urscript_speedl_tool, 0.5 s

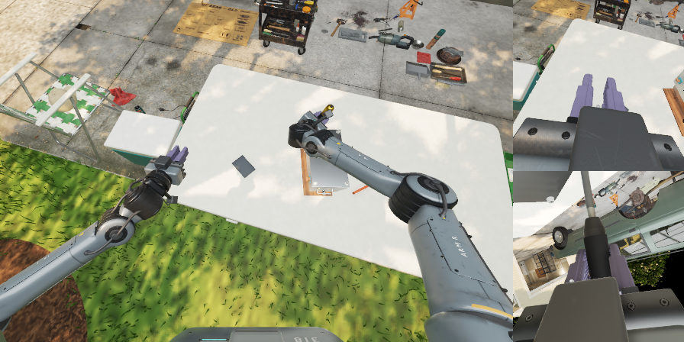R 265 662 489, 59 45 68, -68 -17 71, 30. L -247 571 291, 17 42 89, 98 0 -18, 18. Base. Head 0 69. Camera 1758, 0 93 36, 100 0 0

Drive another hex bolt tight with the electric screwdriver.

speedl(in_tool([0.000, 0.000, 0.000, 0.00, 0.00, 0.00]), a=5) # right
rq_move(254) # right
speedl(in_tool([0.000, 0.000, 0.000, 0.00, 0.00, 0.00]), a=5) # left
rq_move(206) # left
set_base([0.000, 0.000, 0.000])
set_head([0.00, 0.00])
